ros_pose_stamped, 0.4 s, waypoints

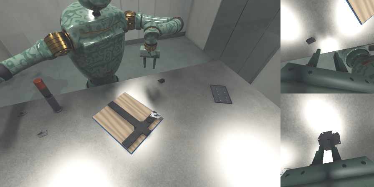R 260 -713 42, -1 -13 -99, -77 -63 9, 24. L 440 129 123, 0 0 -100, -77 -64 0, 44. Base. Camera 923 -396 643, -50 46 -73, 68 73 0
right_pose: {position: {x: 0.2600, y: -0.7130, z: 0.0420}, orientation: {x: 0.901, y: -0.428, z: 0.021, w: 0.061}}
right_gripper: {position: 0.0241}
left_pose: {position: {x: 0.4404, y: 0.1286, z: 0.1226}, orientation: {x: -0.905, y: 0.425, z: -0.001, w: 0.000}}
left_gripper: {position: 0.0441}
base: {forward: 0.0000, left: 0.0000, turn_left: 0.000}

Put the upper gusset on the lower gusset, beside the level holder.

right_pose: {position: {x: 0.2595, y: -0.7148, z: 0.0408}, orientation: {x: 0.901, y: -0.429, z: 0.021, w: 0.062}}
right_gripper: {position: 0.0191}
left_pose: {position: {x: 0.4403, y: 0.1286, z: 0.1225}, orientation: {x: -0.905, y: 0.425, z: -0.001, w: 0.000}}
